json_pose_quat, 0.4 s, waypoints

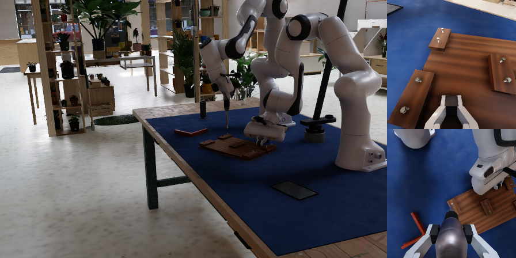R 395 -191 235, -38 0 -93, 1 100 0, 34. L 314 14 30, 65 49 -58, 60 -80 0, 0. Camera 1180 1678 610, -30 -92 -26, -95 32 -3
{"right": {"position": [0.395, -0.191, 0.235], "rotation": [0.192, -0.005, -0.981, 0.000], "gripper": 0.034}, "left": {"position": [0.314, 0.014, 0.030], "rotation": [0.144, -0.843, -0.284, -0.434], "gripper": 0.000}}

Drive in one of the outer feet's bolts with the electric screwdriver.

{"right": {"position": [0.393, -0.189, 0.233], "rotation": [0.194, 0.002, -0.981, -0.001], "gripper": 0.000}, "left": {"position": [0.313, 0.015, 0.026], "rotation": [0.145, -0.844, -0.283, -0.433]}}
